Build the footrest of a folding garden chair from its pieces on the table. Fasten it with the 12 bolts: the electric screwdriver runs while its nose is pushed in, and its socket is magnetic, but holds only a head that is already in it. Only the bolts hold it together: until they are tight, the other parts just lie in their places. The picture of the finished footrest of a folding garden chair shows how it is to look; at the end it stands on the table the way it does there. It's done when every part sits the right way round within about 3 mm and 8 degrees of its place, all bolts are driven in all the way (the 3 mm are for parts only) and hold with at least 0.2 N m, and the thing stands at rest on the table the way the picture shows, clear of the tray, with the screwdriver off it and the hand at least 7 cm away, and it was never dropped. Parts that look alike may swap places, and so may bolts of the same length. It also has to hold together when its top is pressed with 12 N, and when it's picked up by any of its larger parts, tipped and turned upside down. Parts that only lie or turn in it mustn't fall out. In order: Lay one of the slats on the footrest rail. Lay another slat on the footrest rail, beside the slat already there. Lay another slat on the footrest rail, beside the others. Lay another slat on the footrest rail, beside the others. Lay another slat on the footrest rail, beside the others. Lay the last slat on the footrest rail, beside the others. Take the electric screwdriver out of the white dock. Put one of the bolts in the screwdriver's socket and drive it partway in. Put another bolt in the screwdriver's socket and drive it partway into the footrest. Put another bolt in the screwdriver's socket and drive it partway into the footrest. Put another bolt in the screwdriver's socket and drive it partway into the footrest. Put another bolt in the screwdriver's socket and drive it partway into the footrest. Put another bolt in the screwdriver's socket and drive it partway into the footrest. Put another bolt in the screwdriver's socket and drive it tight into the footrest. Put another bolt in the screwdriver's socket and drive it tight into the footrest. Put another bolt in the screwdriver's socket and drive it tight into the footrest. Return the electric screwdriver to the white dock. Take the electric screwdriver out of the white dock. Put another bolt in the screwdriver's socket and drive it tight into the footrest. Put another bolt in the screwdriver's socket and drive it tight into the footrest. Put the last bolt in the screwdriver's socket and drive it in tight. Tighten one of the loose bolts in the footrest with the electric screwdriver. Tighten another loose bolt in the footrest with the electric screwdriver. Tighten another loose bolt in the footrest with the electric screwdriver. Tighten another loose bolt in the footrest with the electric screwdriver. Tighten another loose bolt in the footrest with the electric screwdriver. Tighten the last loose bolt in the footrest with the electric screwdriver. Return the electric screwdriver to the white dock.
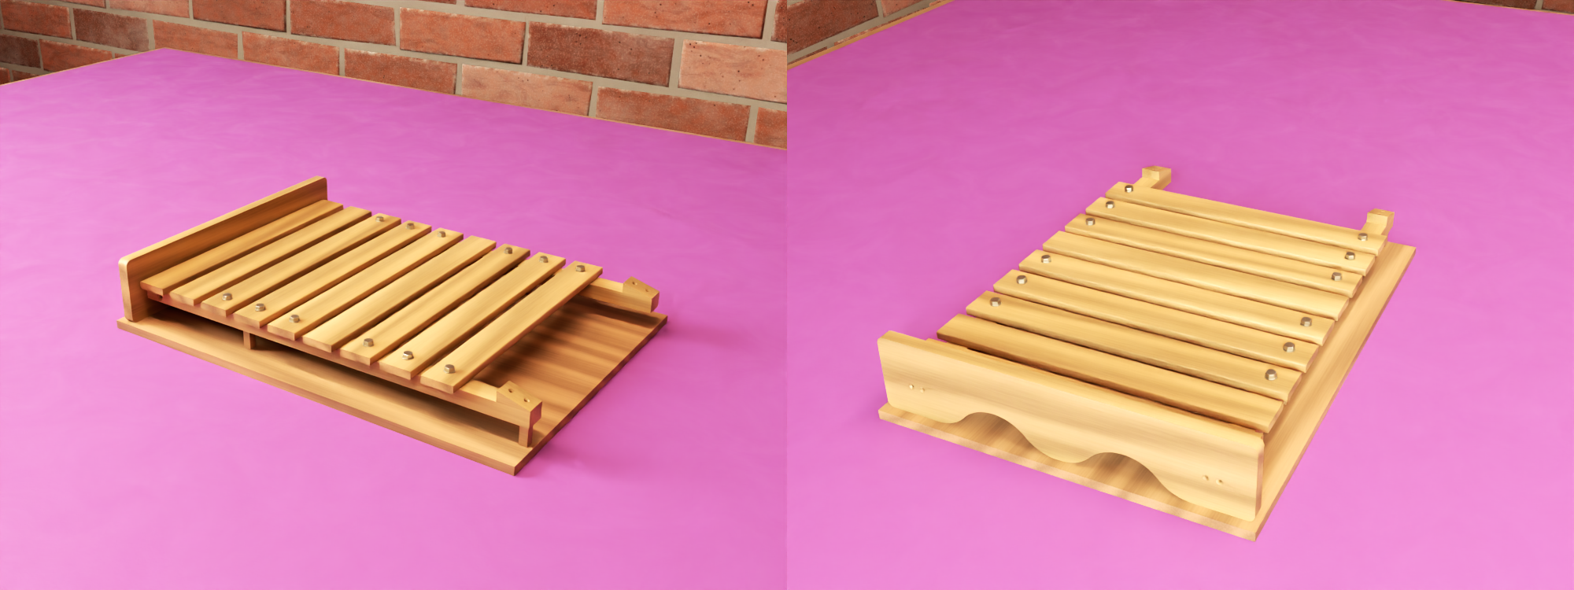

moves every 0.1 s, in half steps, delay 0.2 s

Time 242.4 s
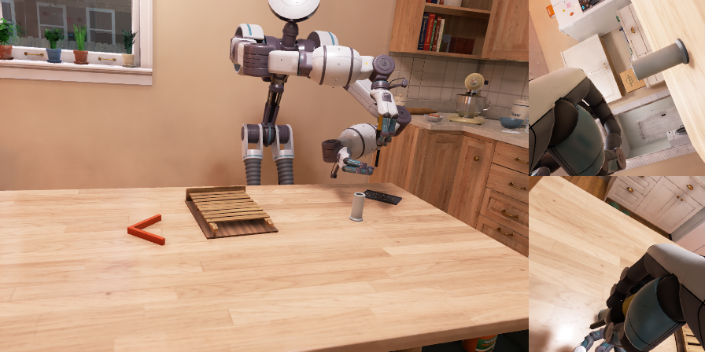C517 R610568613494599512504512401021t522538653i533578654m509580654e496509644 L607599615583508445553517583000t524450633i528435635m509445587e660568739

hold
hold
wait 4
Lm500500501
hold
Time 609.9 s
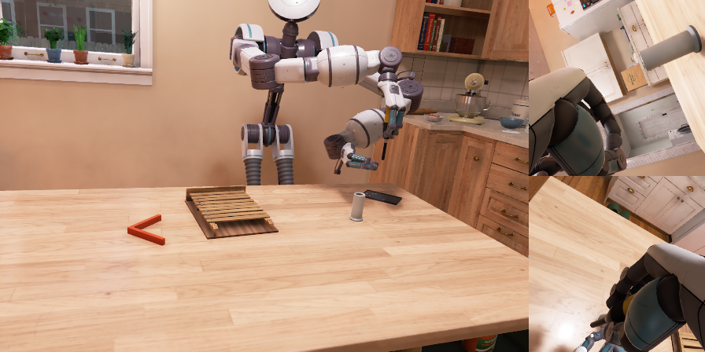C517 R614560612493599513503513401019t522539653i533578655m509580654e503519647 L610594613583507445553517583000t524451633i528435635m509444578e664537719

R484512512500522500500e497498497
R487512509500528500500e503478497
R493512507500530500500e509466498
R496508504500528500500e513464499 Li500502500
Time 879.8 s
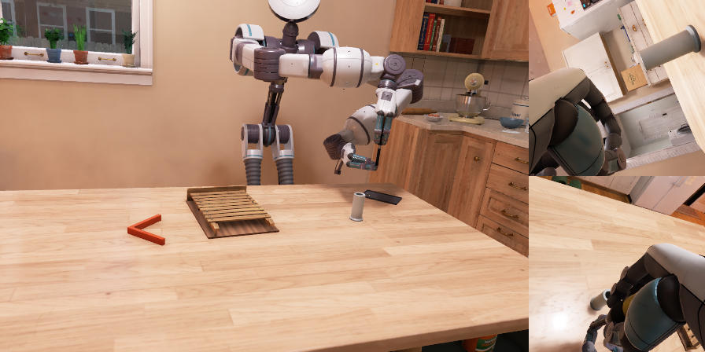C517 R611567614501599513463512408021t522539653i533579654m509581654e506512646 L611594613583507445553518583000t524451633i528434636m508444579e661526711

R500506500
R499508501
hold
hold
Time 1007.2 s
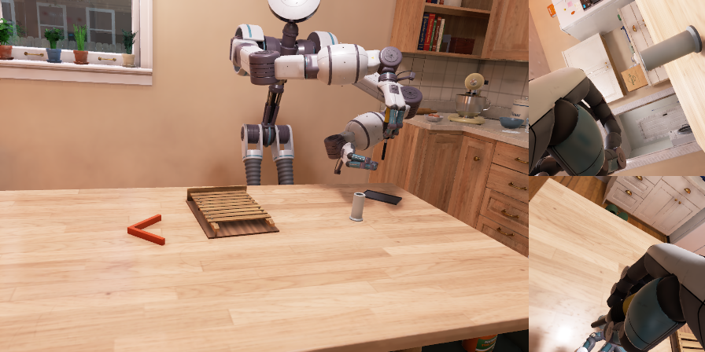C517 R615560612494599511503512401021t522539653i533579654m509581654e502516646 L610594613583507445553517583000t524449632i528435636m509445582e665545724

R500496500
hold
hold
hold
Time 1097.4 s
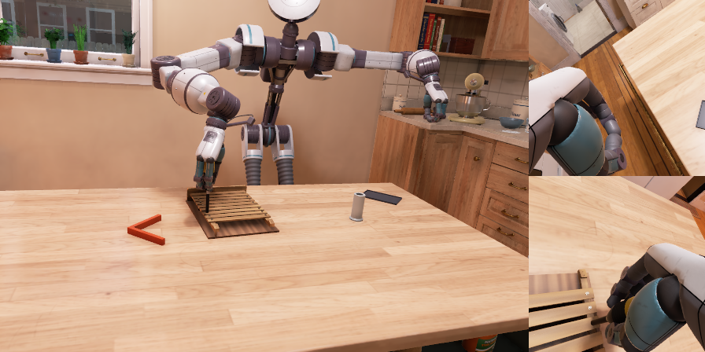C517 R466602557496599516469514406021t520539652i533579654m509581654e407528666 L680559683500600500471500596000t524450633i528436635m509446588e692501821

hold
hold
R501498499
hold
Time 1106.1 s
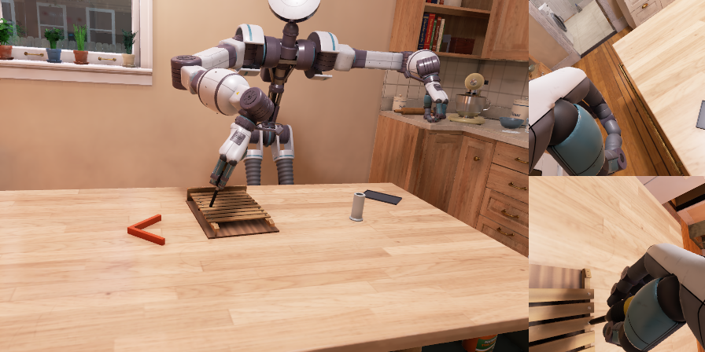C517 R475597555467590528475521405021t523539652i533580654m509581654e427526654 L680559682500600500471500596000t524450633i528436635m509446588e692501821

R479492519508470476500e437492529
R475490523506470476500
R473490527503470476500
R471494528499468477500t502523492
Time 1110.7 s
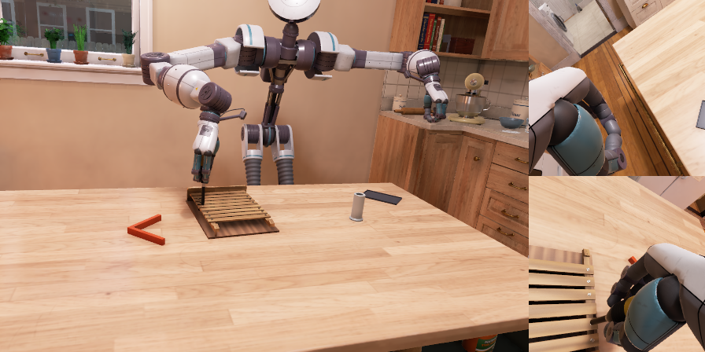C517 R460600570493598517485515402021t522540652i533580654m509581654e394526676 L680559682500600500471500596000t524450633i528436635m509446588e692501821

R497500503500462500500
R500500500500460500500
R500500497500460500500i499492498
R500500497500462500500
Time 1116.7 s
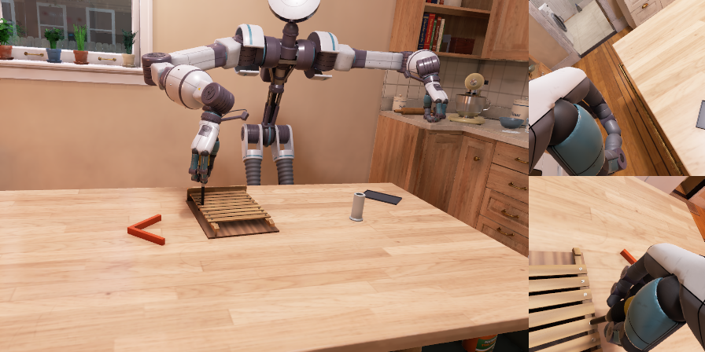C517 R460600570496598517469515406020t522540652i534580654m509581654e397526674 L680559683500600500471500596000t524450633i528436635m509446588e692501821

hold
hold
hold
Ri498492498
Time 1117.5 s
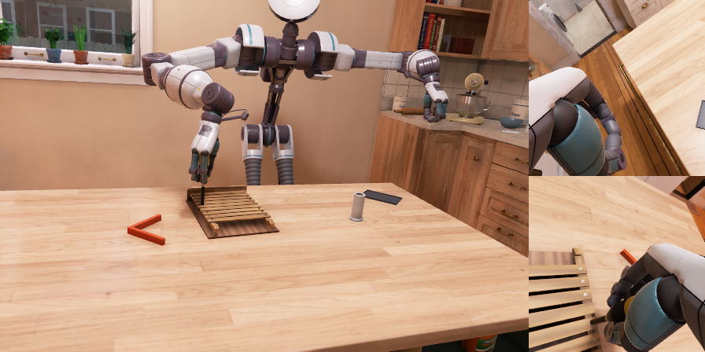C517 R460600570496598517469515406021t522540652i533580654m509581654e396526674 L680559683500600500471500596000t524450633i528436635m509446588e692501821

R500500503500472500500
R497500500500464500500
R494500500500460500500
R494500500500460500500
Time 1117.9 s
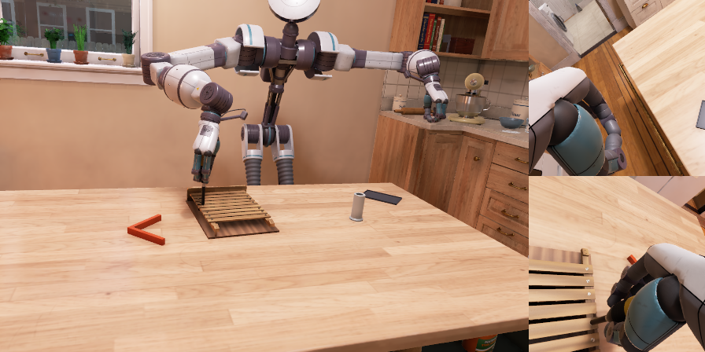C517 R461600570492598517486515402021t522540652i533580654m509581654e395526676 L680559682500600500471500596000t524450633i528436635m509446588e692501821

R497500503499460499500e482488513
R503500503500460497500
R504498504501460499500
R504498502501460499500
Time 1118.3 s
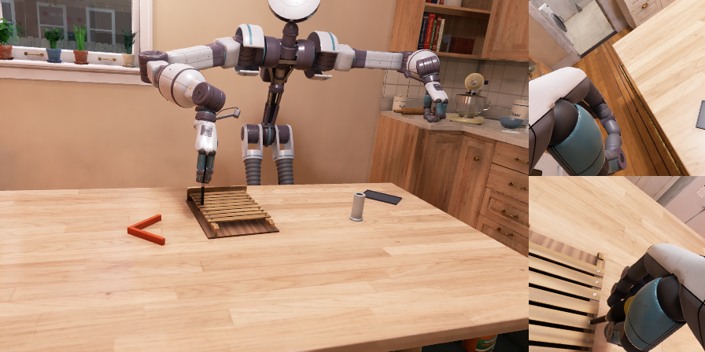C517 R460600570488598514514515402021t522540652i533580654m509581654e392524678 L680559682500600500471500596000t524450633i528436635m509446588e692501821

R501498499499460499500
R499498499499460499500
R497498503499462499500
R497500503501462499500
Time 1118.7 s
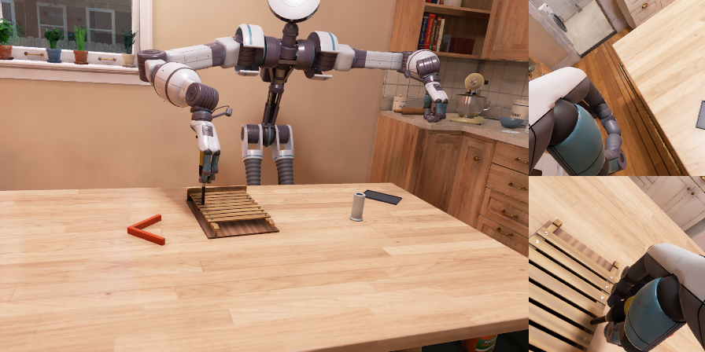C517 R460600570484598510541515410021t522539652i533580654m509581654e390524679 L680559682500600500471500596000t524450633i528436635m509446588e692501821

R497500503501460499500
R500500500500460500500e503496497
R500498500499462499500
R500500500501462499500
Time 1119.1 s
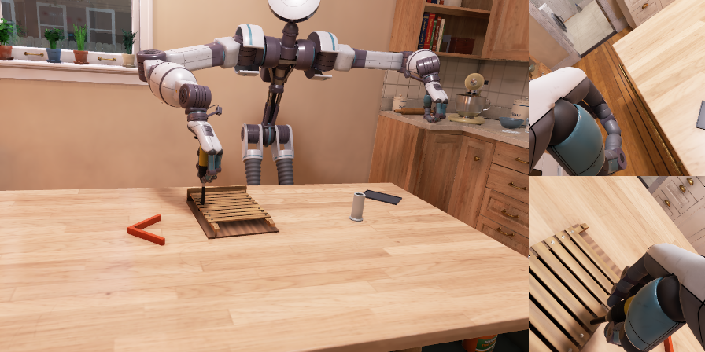C517 R460600571482598505564516425021t522540652i533580654m509581654e390524680 L680559682500600500471500596000t524450633i528436635m509446588e692501821

R499502501501460499500
R500500500500466500500
R500502500500482500500
R500502500
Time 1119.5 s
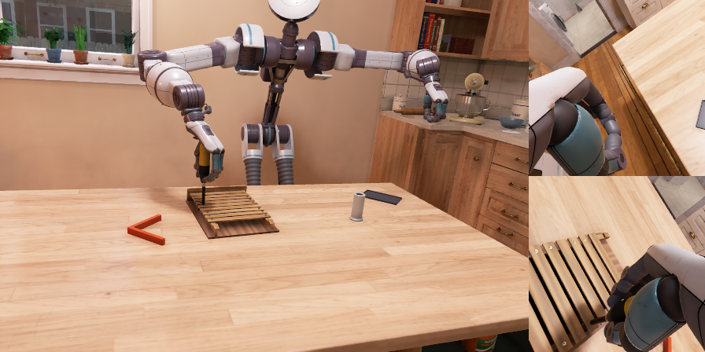C517 R460600571482598500581515444021t522540652i533580654m509581654e391524679 L680560682500600500471500596000t524450633i528436635m509446588e692501821

hold
hold
hold
hold
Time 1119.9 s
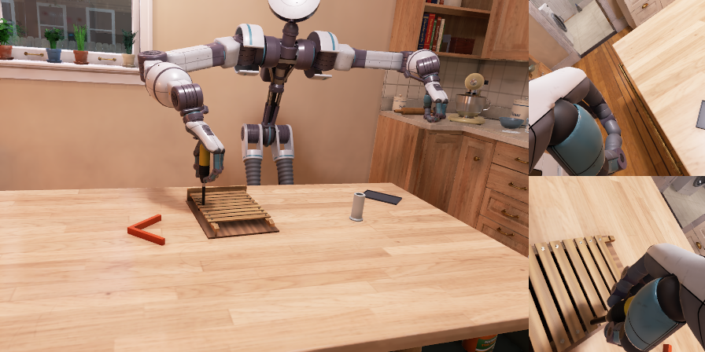C517 R460600570482598500583515446021t522540652i533580654m509581654e391524679 L680559683500600500471500596000t524450633i528436635m509446588e692501821

Rm500487495
hold
hold
hold
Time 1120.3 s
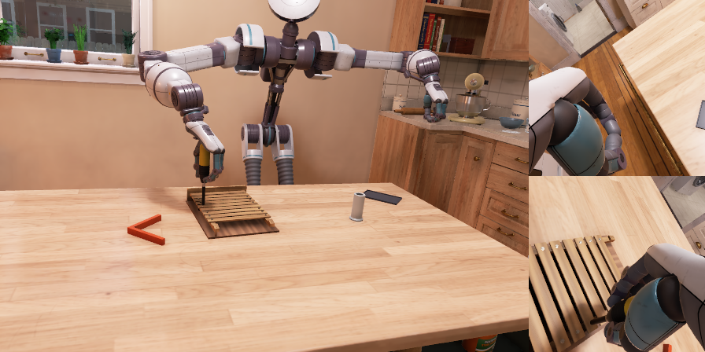C517 R460600570482598500583515446021t522540652i533580654m509581654e391524679 L680559683500600500471500596000t524450633i528436635m509446588e692501821

Rm499487495
hold
hold
hold
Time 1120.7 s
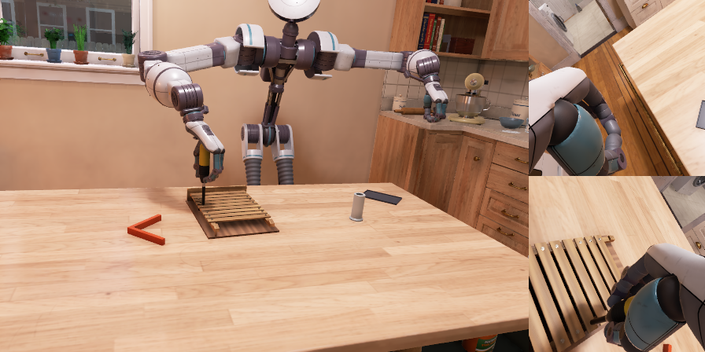C517 R460600571482598500582515446020t522540652i533580654m509581654e391524679 L680559683500600500471500596000t524450633i528436635m509446588e692501821

hold
R497504500
R497506500
R497508500
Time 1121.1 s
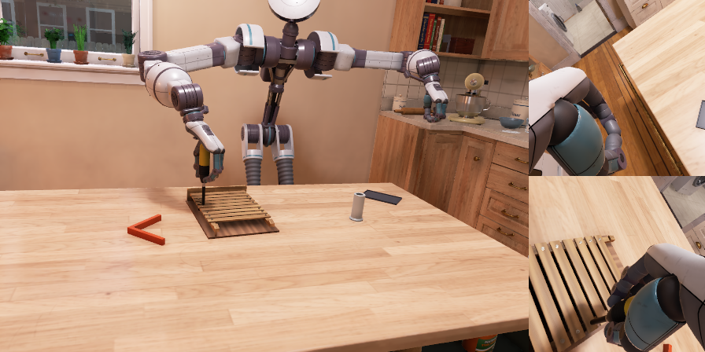C517 R460600571482598500583515446020t522540652i533580654m509581654e391524679 L680559683500600500471500596000t524450633i528436635m509446588e692501821

R499510499
R499510499
hold
R500508500
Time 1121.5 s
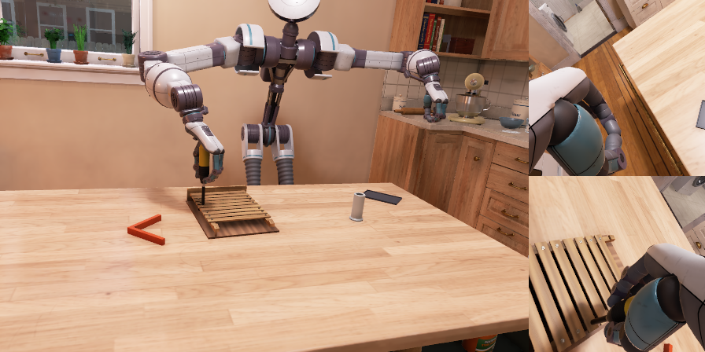C517 R459601570482598500583515445020t521540652i533580654m509581654e391525679 L680559683500600500471500596000t524450633i528436635m509446588e692501821

R501506501
R501506501
Ri499492498
hold
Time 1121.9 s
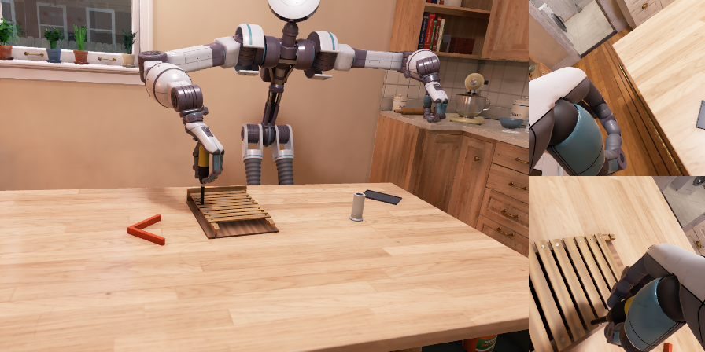C517 R459601571482598500582515445020t521539652i533579654m509581654e391525679 L680559683500600500471500596000t524450633i528436635m509446588e692501821

hold
hold
hold
hold
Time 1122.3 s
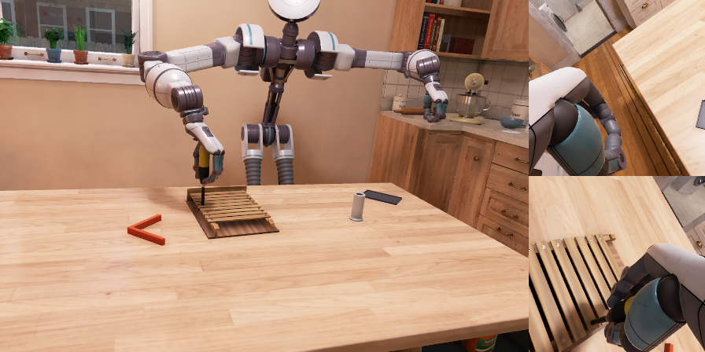C517 R459601571482598500582515446020t521539652i533579654m509581654e391525679 L680559683500600500471500596000t524450633i528436635m509446588e692501821

hold
hold
hold
hold
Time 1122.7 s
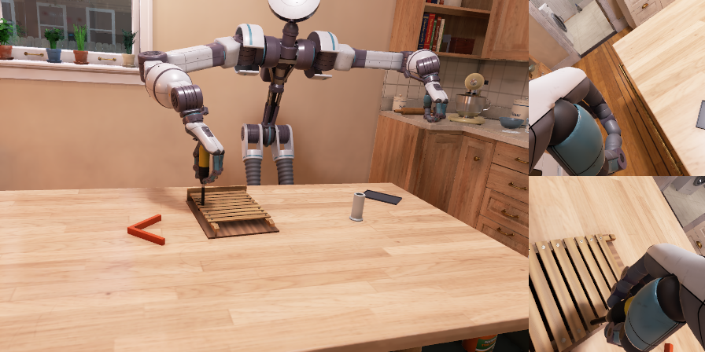C517 R459601571482598500582515446020t521539652i533579654m509581654e391525679 L680559683500600500471500596000t524450633i528436635m509446588e692501821

R499506499
hold
R500508500
R500508500
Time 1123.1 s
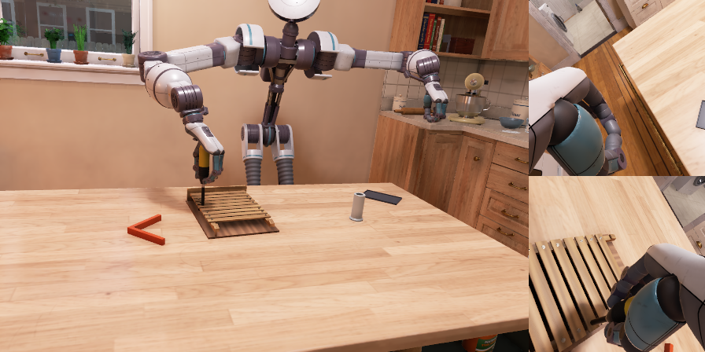C517 R459601571482598500582515446020t521539652i533579654m509581654e392525678 L680559683500600500471500596000t524450633i528436635m509446588e692501821

R499510499
hold
hold
hold
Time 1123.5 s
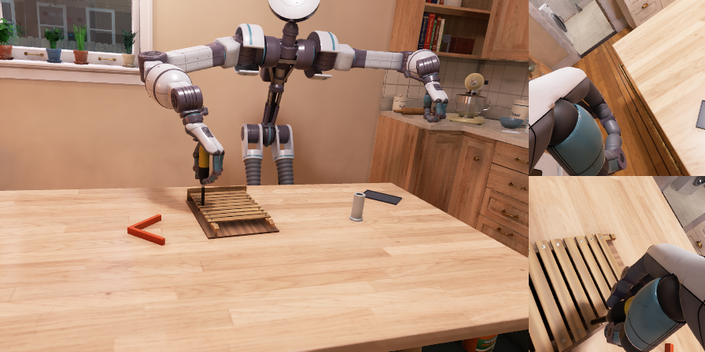C517 R459602571482598500582515446020t521539652i533579654m509581654e392525678 L680559683500600500471500596000t524450633i528436635m509446588e692501821

hold
R499508499
hold
hold
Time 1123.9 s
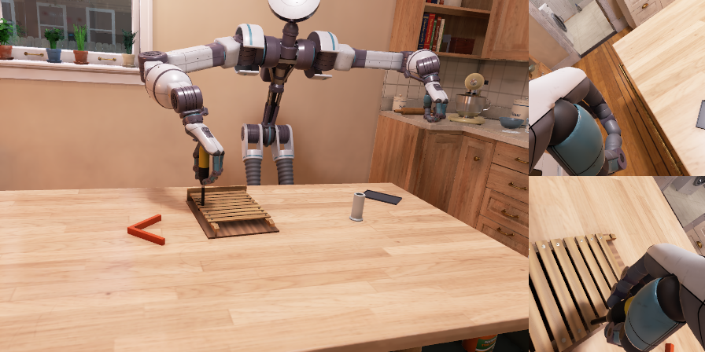C517 R459602571482598500582515446020t521539652i533579654m509581654e392525678 L680559683500600500471500596000t524450633i528436635m509446588e692501821

hold
R499508499
hold
hold
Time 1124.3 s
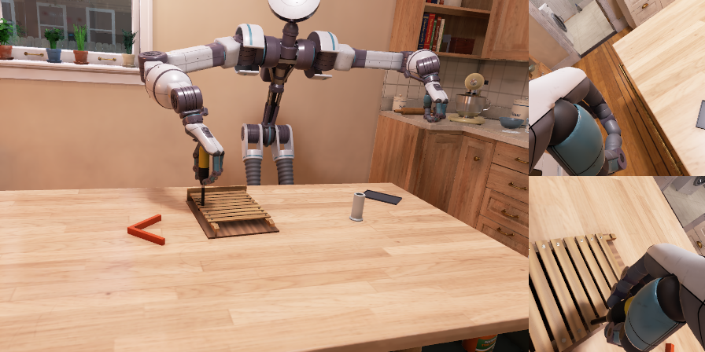C517 R459602571482598500582515446020t521539652i533579654m509581654e392525678 L680559683500600500471500596000t524450633i528436635m509446588e692501821

R499508499
hold
hold
hold
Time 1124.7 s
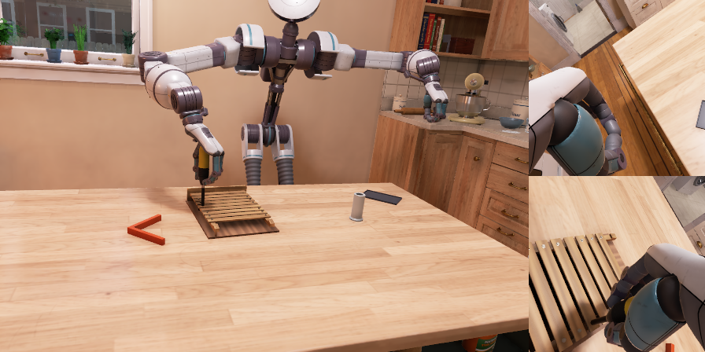C517 R459602571482598500582515446020t521539652i533579654m509581654e392525678 L680559683500600500471500596000t524450633i528436635m509446588e692501821

hold
hold
Rt507523493i499494498
Rt510523493i499496499
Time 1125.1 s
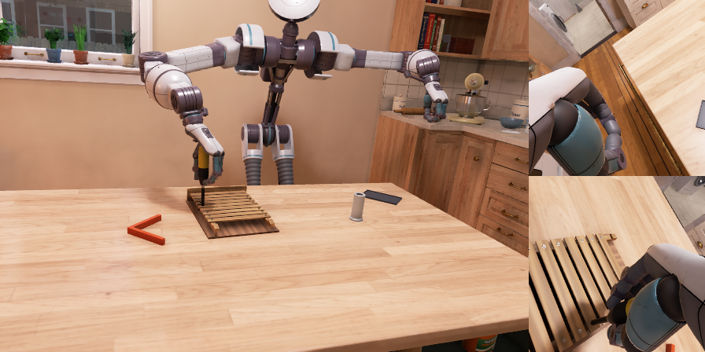C517 R460602571482598500583515446020t515539652i533577654m509582654e392525678 L680559683500600500471500596000t524450633i528436635m509446588e692501821

Ri499494498
hold
hold
hold
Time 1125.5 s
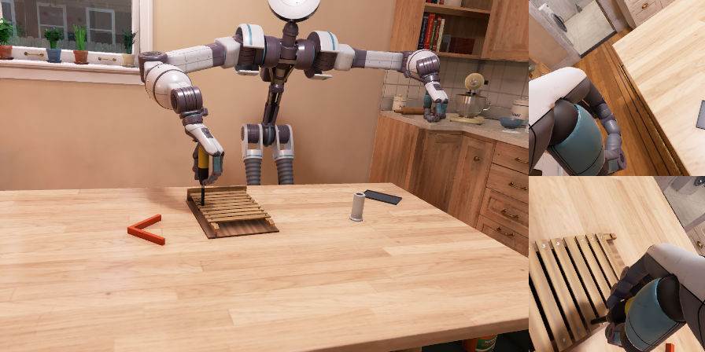C517 R459602570482598500583515446020t520539652i534579654m509581654e392525678 L680559683500600500471500596000t524450633i528436635m509446588e692501821

hold
Rt505523492
R500502500
R500498500i498493498
R500496500
R499496499t505523493
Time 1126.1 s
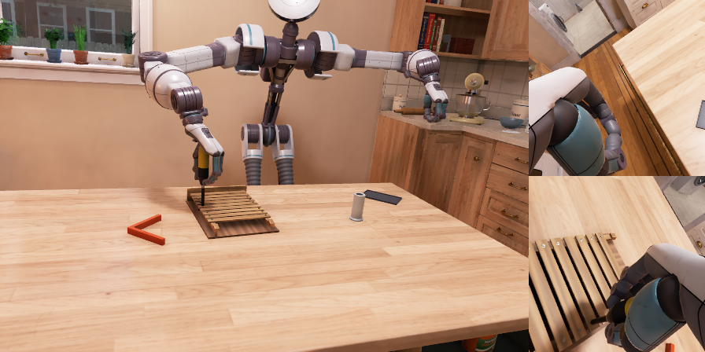C517 R459602571482598500582515446020t520539652i534579654m509581654e392525679 L680559683500600500471500596000t524450633i528436635m509446588e692501821

hold
hold
hold
Ri499491497
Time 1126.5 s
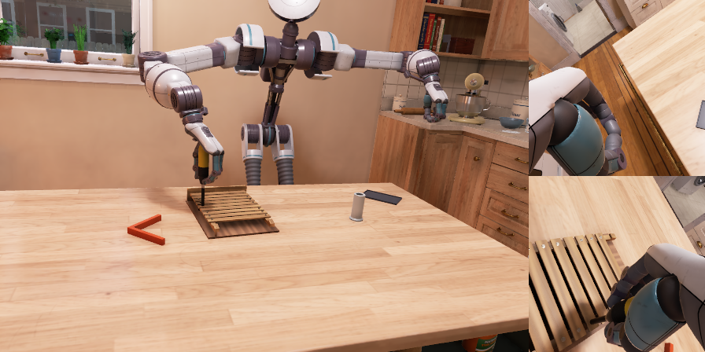C517 R459601570482598500583515446020t521539652i533580654m509581654e391525679 L680559682500600500471500596000t524450633i528436635m509446588e692501821

hold
hold
hold
hold
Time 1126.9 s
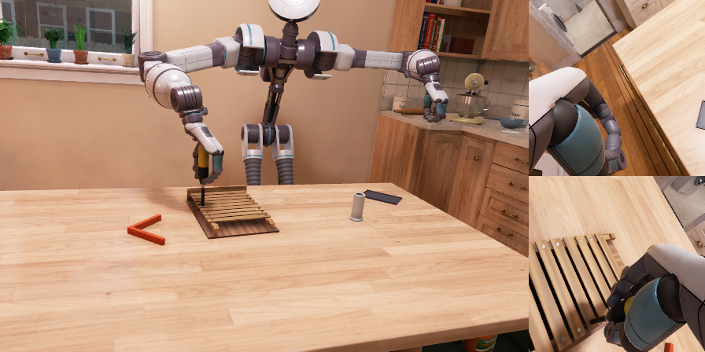C517 R459601570482598500582516446020t522539652i534579654m509581654e392525679 L680559682500600500471500596000t524450633i528436635m509446588e692501821

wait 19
Ri498491498
hold
hold
hold
Rt504523492
R503500503497500503500
R506500510491500505500
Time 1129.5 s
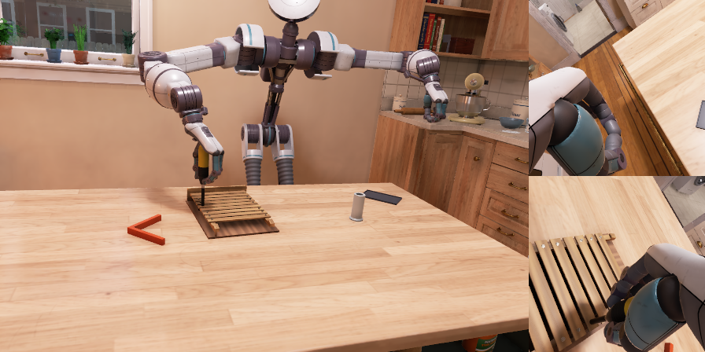C517 R459601570482598500582516446020t522539653i533580654m509581654e392525678 L680559682500600500471500596000t524450633i528436635m509446588e692501821

R512502516484500509500
R514502522478500511500
R517504525475500514500i498491497e476488521
R517506525474500515500
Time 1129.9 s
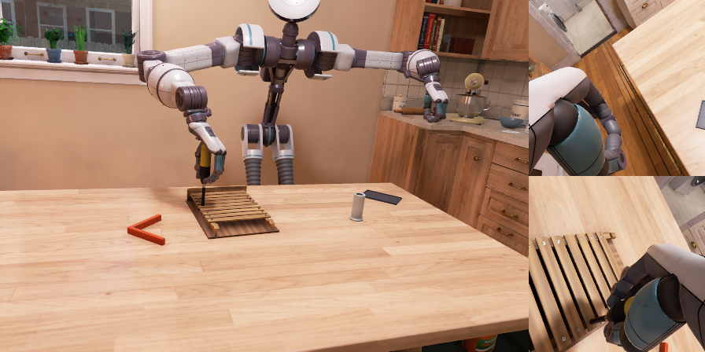C517 R461601573476597491581516444020t522539652i533579654m509581654e389524681 L680559683500600500471500596000t524450633i528436635m509446588e692501821

R517508525475500514500
R514508522477500513500
R513506518481498512500
R509504510487498506500
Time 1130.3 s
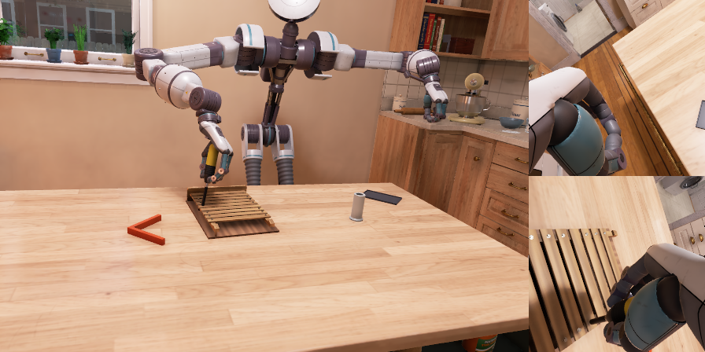C517 R463602577466591476580514441020t522539652i533580654m509581654e385523685 L680559683500600500471500596000t524450633i528436635m509446588e692501821

R505498506494500502500
R502492506
R502482506
R502472506501500499500
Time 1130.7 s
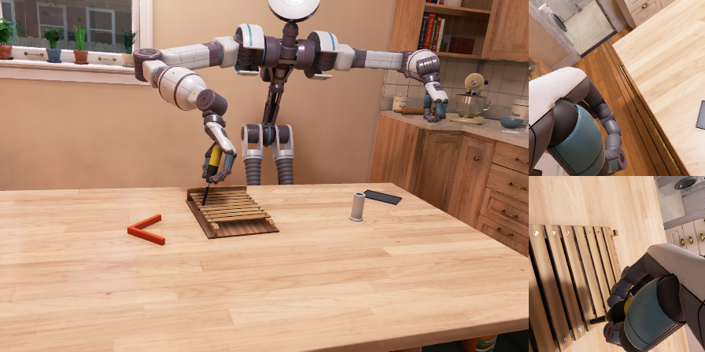C517 R465602578462588470579514441020t523539652i533580654m509581654e384524686 L680559682500600500471500596000t524450633i528436635m509446588e692501821

R501468504503504495500
R499474499506514492500
R494482490508524488500t502522492
R494486484509530486500
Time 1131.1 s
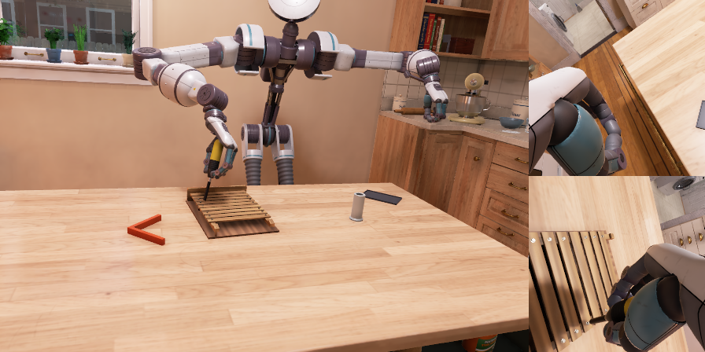C517 R465597579464589473577513438020t523539652i533580654m509581654e384522686 L680559683500600500471500596000t524450633i528436635m509446588e692501821

R491490481511534485500
R491490481511534485500e512498487
R493490483511532485500
R492492485514532485500
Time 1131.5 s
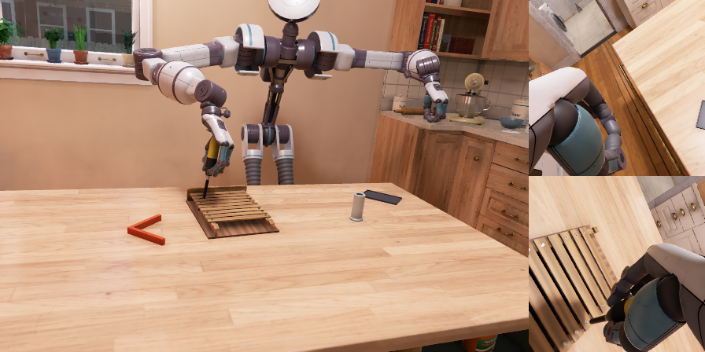C517 R463596576469594488563511423020t523540652i533580654m509581654e385522684 L680559682500600500471500596000t524450633i528436635m509446588e692501821

R492498488516532485500
R492498488515532487500
R494500490513528488500
R496502493510522491500
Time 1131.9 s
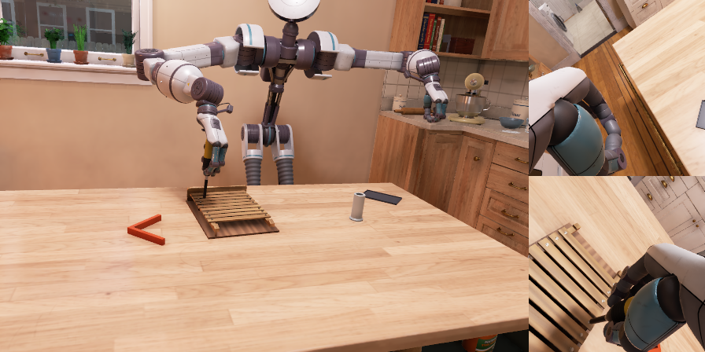C517 R462595574478597504545513412020t523540652i533580654m509581654e388523682 L680559682500600500471500596000t524450633i528436635m509446588e692501821

R495504494507514493500
Rt501522492
hold
hold
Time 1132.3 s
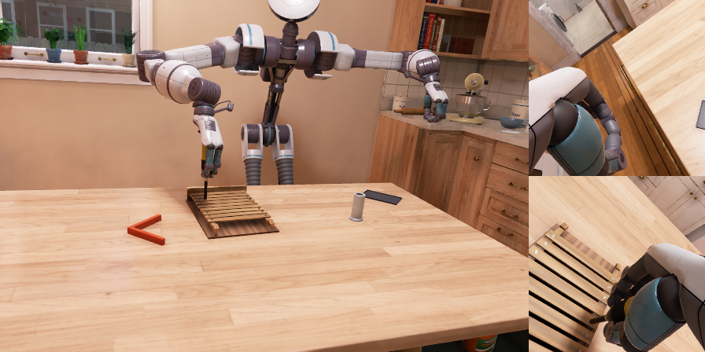C517 R461596573484598512536517408020t523540652i533580654m509581654e389524680 L680559682500600500471500596000t524450633i528436635m509446588e692501821

hold
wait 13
R500498500500504500500t501522492
R494500505500516500500
R488502511500526500500
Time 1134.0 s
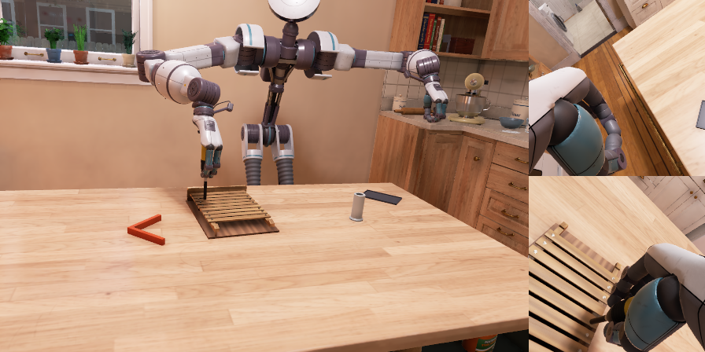C517 R461596573484598511536516408020t522540652i533580654m509581654e389524680 L680559682500600500471500596000t524450633i528436635m509446588e692501821

R484504515500532500500e490494506
R484504515500534500500
R487506512500536500500
R493506507500536500500
